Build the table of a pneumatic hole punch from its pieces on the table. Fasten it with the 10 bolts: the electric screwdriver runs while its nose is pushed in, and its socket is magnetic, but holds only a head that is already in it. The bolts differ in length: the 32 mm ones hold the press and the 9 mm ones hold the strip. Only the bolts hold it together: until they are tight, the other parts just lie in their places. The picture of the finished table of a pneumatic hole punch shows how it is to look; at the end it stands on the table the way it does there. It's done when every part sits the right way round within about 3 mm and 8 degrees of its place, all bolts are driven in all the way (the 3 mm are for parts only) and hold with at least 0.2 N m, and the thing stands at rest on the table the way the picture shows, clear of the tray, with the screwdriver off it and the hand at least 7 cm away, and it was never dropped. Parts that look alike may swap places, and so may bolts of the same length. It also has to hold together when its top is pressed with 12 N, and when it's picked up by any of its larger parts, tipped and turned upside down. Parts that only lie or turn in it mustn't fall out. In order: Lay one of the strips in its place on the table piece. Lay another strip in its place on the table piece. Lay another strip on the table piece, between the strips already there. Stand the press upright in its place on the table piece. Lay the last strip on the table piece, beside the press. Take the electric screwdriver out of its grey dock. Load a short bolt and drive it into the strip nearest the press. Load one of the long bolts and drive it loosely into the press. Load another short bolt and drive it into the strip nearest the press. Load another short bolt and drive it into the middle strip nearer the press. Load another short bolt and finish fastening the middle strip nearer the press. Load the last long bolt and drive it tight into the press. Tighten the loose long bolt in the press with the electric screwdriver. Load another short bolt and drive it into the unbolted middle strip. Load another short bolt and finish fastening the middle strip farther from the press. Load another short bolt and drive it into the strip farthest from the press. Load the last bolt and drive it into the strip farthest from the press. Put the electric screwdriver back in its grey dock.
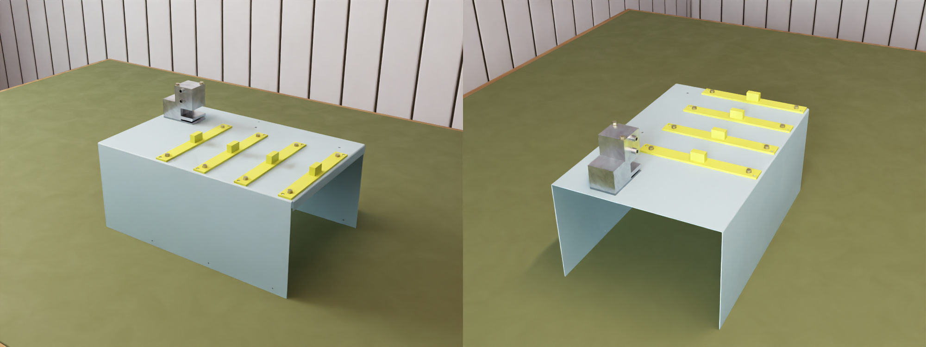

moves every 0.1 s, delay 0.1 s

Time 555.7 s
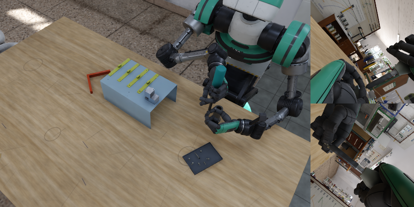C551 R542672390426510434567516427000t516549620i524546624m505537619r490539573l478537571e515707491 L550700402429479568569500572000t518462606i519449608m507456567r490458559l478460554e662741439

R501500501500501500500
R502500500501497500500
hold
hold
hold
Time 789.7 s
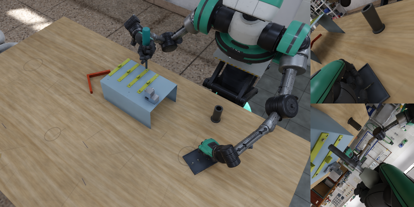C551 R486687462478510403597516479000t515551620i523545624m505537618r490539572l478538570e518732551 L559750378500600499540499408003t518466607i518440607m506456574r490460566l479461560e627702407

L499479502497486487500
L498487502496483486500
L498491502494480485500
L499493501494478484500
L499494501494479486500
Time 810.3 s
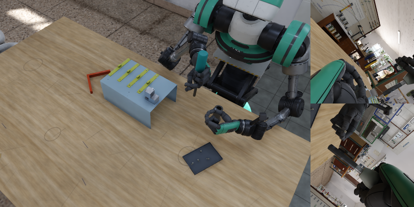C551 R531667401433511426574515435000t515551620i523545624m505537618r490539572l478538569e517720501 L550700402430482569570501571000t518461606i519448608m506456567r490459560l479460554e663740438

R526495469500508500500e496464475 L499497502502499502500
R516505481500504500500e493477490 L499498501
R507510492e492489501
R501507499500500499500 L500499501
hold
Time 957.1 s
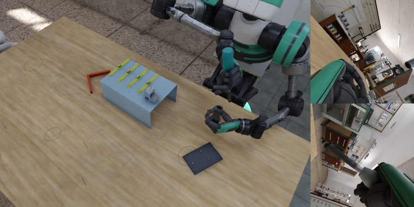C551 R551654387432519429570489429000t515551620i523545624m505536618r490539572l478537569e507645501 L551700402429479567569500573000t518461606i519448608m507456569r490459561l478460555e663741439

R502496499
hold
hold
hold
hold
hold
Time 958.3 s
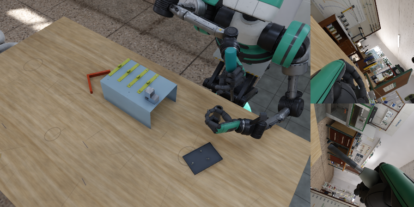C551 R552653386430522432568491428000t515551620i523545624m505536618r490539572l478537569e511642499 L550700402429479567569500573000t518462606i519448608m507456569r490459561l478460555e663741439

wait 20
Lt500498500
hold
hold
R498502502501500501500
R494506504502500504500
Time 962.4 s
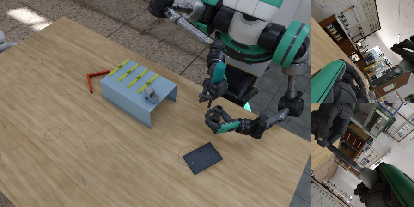C551 R541668390427510433568514428000t515552620i523544624m505536618r490539572l478537569e506645504 L550700402429479567569500573000t517462607i519448608m507456569r490459561l478460555e663741439

Lm500500499r500500499l501499499
Lt500497498
hold
hold
hold
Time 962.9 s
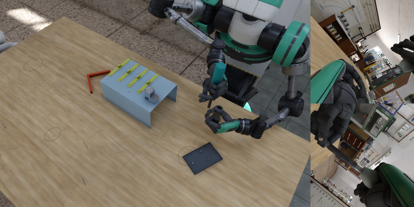C551 R541668390427510433568514428000t515552620i523544624m505536618r490539572l478537569e506645504 L550700402429479567569500573000t518461606i519448608m507456568r490459560l479459555e663741439

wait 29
R501499501499499499500
R501498505494496498500
R500497510488493497500e485516514
R498498513485491497500 Le500499499
R498499513485490497500
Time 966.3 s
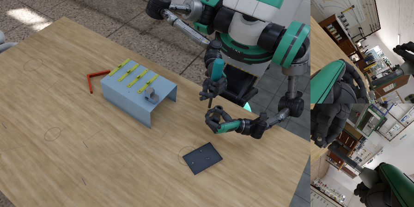C551 R541667392430505429572507431000t515552620i523544624m505536618r490539572l478537569e502649507 L551700402429479567569500573000t518461606i519448608m507456568r490459560l479459554e663741438

R498498512486489496500
R498503512487489496500
R497501510486489496500
R497502509486488495500
R495503509487488495500
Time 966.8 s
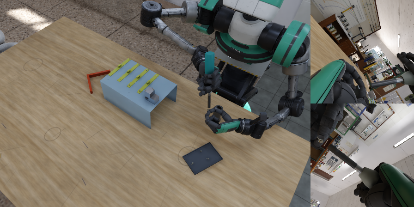C551 R541667398447487416584484449000t515552620i523544624m505536618r490539572l478537569e494665517 L550700402429479567569500573000t518461606i519448608m507456568r490459560l479459554e663741439

R494505509487488495500
R494507508488488495500
R494509506489488495500e500534513
R496506503 L500499500
R499502500498497499500
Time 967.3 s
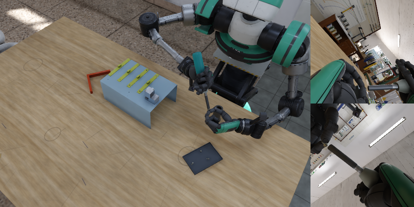C551 R539670402462473412590469470000t515552620i523544624m505536618r490539572l478537569e491685525 L550700402429479567569500573000t518461606i519448608m507456568r490459560l479459554e663741439

hold
R501500499
R501500500 L500499501
hold
R500500501
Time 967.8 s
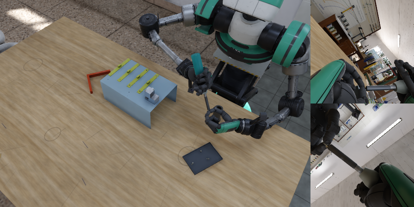C551 R539671402464472411591468474000t515552620i523544624m505536618r490539572l478537569e492687525 L550699402429479567569500573000t517461606i519448608m507456568r490459560l479459554e663741438

R500499500
R501498500499497502500
R502497499499495503500
R500499499500499500500 L500500500
R499499500502505497500 L500499501
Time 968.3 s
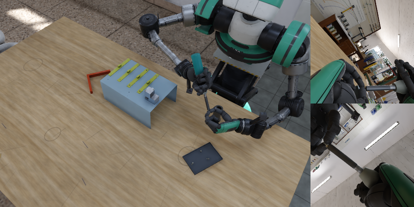C551 R540670402468470410593470478000t515552620i523544624m505536618r490539572l478537569e492687526 L550699402429479567569500573000t517461606i519448608m507456568r490459560l479459554e663741438

R498501502504509495500
R497501503504509495500 L501499501
R499501502501502499500
R502498500498493504500
R503498499497489506500
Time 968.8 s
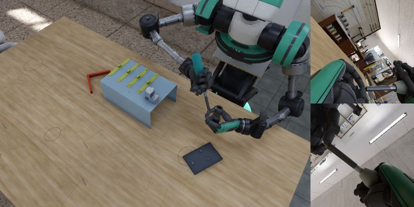C551 R539671402460473412589466470000t515552620i523544624m505536618r490539572l478537569e492688525 L550699402429479567569500573000t517461606i519448608m507456568r490459560l479459554e663741439

R503498498497490505500
R501499499500499501500
R499500499503506497500
R499501500503506497500 L500499501
hold
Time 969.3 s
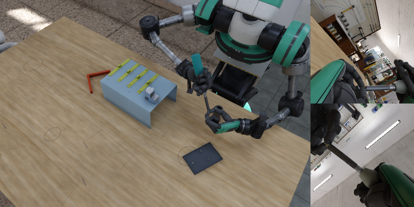C551 R539671401465471411591468474000t515552620i523544623m505536618r490539572l478537569e492690526 L550699402429479567569500573000t517461606i519448608m507456568r490459560l479459554e663741439

hold
hold
hold
hold
hold
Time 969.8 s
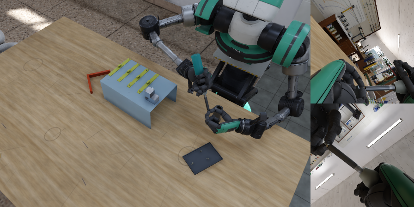C551 R539671402464472411591468473000t515552620i523544623m505536618r490539572l478537569e492690526 L550699402429479567569500573000t517462606i519448608m507456568r490459560l479459554e663741439

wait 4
Lt501498499
L500499500
hold
L500500499m500500501l500500501
L500501499
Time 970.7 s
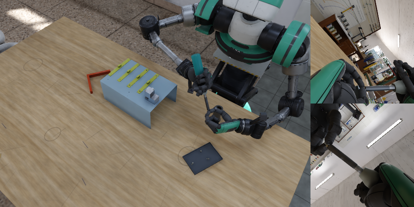C551 R539671402464472411591468473000t515552620i523544623m505536618r490539572l478537569e492690526 L550699402429479567569500573000t517462606i519448608m507456568r490459560l479459554e663741438

L501503498r500500501
L502504498t500498499
L502506497
L502506497
L501504498
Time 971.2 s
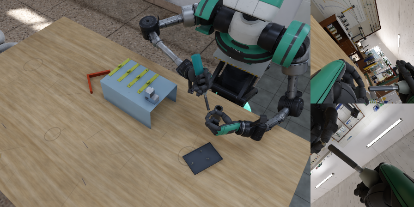C551 R539671402464471411591468473000t515552620i523544623m505536618r490539572l478537569e492690526 L551702401429479567569500573000t518462606i519448608m507456568r490459561l479459555e663741439

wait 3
Ll500501500
hold
hold
R500498500
hold
R500496500
R500495500
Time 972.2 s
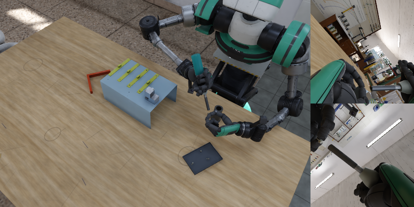C551 R539671401464471411591468473000t515552620i523544623m505536618r490539572l478537569e492690525 L551702400429479567569500573000t518462606i519448608m507456568r490459561l479460555e662741439

R501493499504503500500
R502493497508506501500
R503494494511508503500 L500496501
R503496493513509504500 L500493503
R503496492514510504500 L499492504
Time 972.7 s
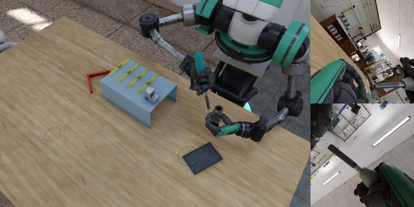C551 R539669400459477412590471467000t515552620i523544623m505536618r490539572l478537569e492684523 L551702400429479567569500573000t518462606i519448608m507456568r490459561l479460555e662741439

R503497492515511504500 L499493504
R503497492515511504500 L499495503
R503497491515511504500
R502497491515511504500
R502497491514511504500
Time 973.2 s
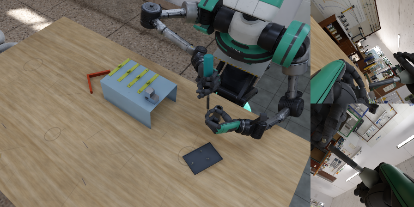C551 R540668396445493417583488446000t515552620i523544623m505536618r490539572l478537569e494665515 L550699402429479567569500573000t518462606i519448608m507456568r490459561l479460555e663741438

R503496491514510503500
R503497491514510503500
R503497493512509503500
R503498494510507502500
R502498497507504501500
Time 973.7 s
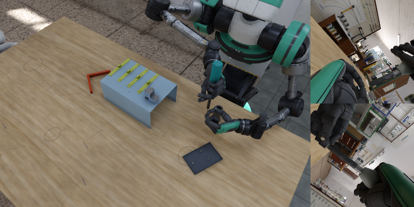C551 R540668391429507430571510430000t515552620i523544623m505536618r490539572l478537569e503649506 L550699402429479567569500573000t518462606i519448608m507456568r490459561l479460555e663741438

R501498499503502500500
hold
hold
R500499501
hold
Lt500497499
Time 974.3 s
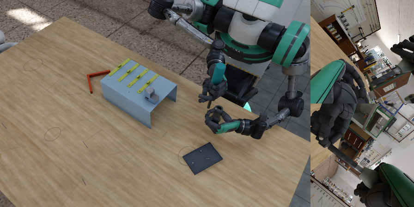C551 R540668390426510433568515428000t515552620i523544623m505536618r490539572l478537569e505646503 L550699402429479567569500573000t518462606i519448608m507456568r490459561l479460555e663741438

Lr500500499
Lm500500499l500499499
hold
hold
hold
hold
hold
Lr499500499
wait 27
R500499503498499498500
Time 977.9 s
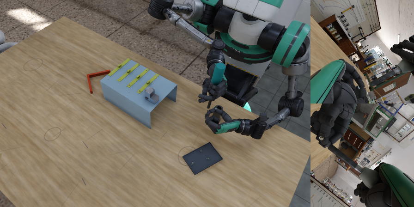C551 R540668390426510433568515428000t515552620i523544623m505536618r490539572l478537569e505647504 L550699402429479567569500573000t518462606i519448608m507456568r490459560l478459554e663741438

R499498509491496496500
R497498514485494495500
R495499515483493494500 L500499501
R496501514483492494500
R497502513483491494500e484533519
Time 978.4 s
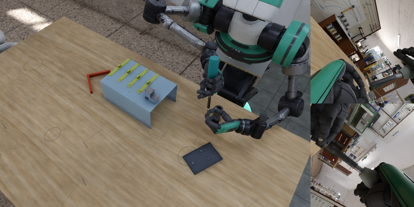C551 R539667395433500426574495433000t515552620i523544623m505536618r490539572l478537569e499655509 L550699402429479567569500573000t518462606i519448608m507456568r490459560l478459554e663741438

R496503513484491494500
R494505512484491493500
R492506511484491493500
R492508511485490493500
R492509510485490492500e497532517
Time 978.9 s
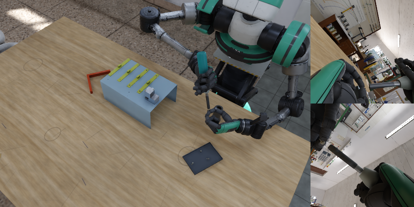C551 R537669401445484418582469451000t515552620i523544623m505536618r490539572l478537569e492674519 L550699402429479567569500573000t518462606i519448608m507456568r490459560l478459554e663741438

R492511508485490492500
R494510506488491494500
R497507503493494497500
R499501500
R501499498500500499500
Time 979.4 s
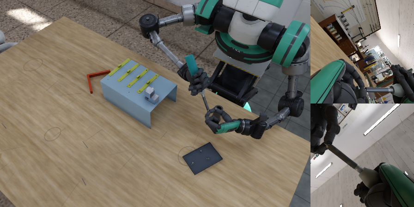C551 R535674404455472415584453471000t515552620i523544623m505536618r490539572l478537569e492687525 L550699402429479567569500573000t518462606i519448608m507456568r490459560l478459554e663741438

hold
R500499500 L500499501
hold
R499499501
R499499500500499501500
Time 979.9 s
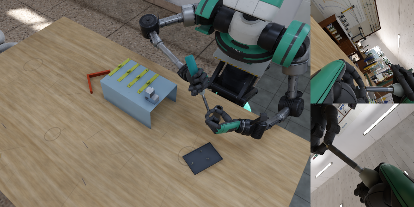C551 R535674404455472415583453471000t515552620i523544623m505536618r490539572l478537569e492688525 L550699402429479567569500573000t517462606i519448608m507456568r490459560l478459554e663741438

R501499499499496503500
R502499498499496503500
R500499499501501500500
R499500500503506496500
R498501502505509493500
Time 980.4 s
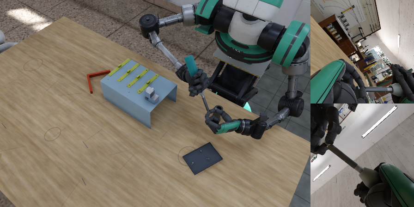C551 R535674404457471414585454473000t515552620i523544623m505536618r490539572l478537569e492688525 L550699402429479567569500573000t517461606i519448608m507456568r490459560l478459554e663741438

R498501502504507495500i491477485
R501499501500500500500
R503497500496494505500
R504497498495490507500
R503498498497492505500
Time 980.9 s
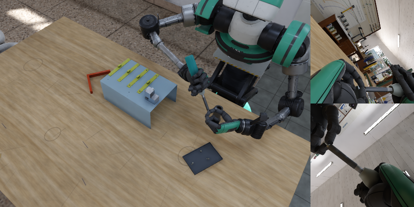C551 R535674404454473416583453470000t515552620i523544624m505536618r490539572l478537569e492689525 L550699402429479567569500573000t517461606i519448608m507456568r490459560l478459554e663741438

R500500500501500500500
R498501501503506496500
R498500501503505496500
hold
R500499500
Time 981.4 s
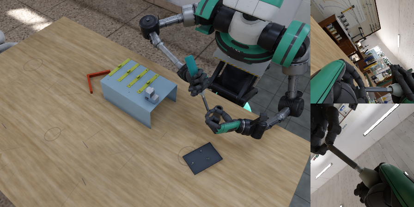C551 R535674404455473415584453471000t515552620i523544624m505536618r490539572l478537569e492689525 L550699402429479567569500573000t517461606i519448608m507456568r490459560l478459554e663741438

hold
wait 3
R500499499
hold
R501499499
R501499500500501500500
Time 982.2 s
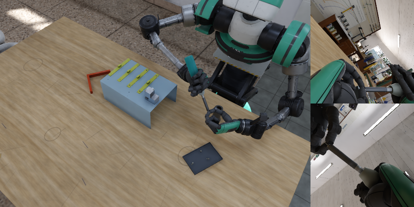C551 R535674404455473415584453471000t515552620i523544624m505536618r490539572l478537569e492689525 L550699402429479567569500573000t517461606i519448608m507456568r490459560l478459554e663741438

hold
R500500501
hold
hold
R501500500
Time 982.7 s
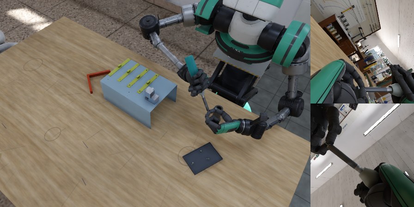C551 R535674404455473415584453471000t515552620i523544624m505536618r490539572l478537569e492689525 L550699402429479567569500573000t517461606i519448608m507456568r490459560l478459554e663741438

hold
Li501504498
hold
hold
hold
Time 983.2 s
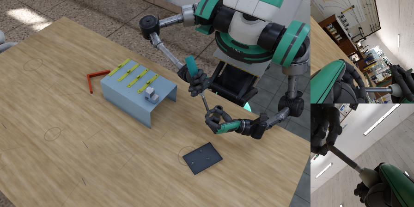C551 R535675404455472415584453471000t515552620i523544624m505536618r490539572l478537569e492689525 L550699402429479567569500573000t517461606i519448608m507456568r490459560l478459554e663741438

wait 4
L500499501
hold
Lt501498500i500503498r500500501
L500500501m500500501
L501501500
L501502499
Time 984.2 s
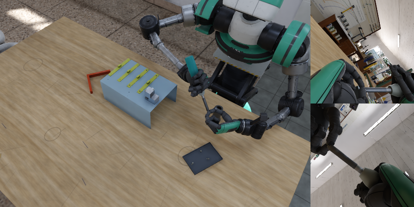C551 R535675404455472415584453471000t515552620i523544624m505536618r490539572l478537569e492689525 L551699402429479567569500573000t517461606i519448608m507456568r490459560l478459555e663741438

L501503498l501501501
L502504497
L503504497
L503504497
L502503498
